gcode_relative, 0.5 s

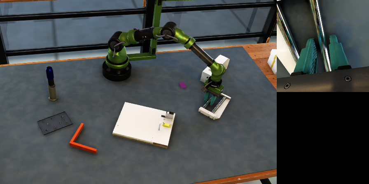R 331 447 14, 1 0 -100, -77 -64 -1, 26. Camera 1477 -307 1243, -70 21 -68, 23 97 7

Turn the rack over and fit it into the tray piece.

G91 G1 X0.0 Y0.0 Z0.0 A0.0 B0.0 C0.0 S0.0
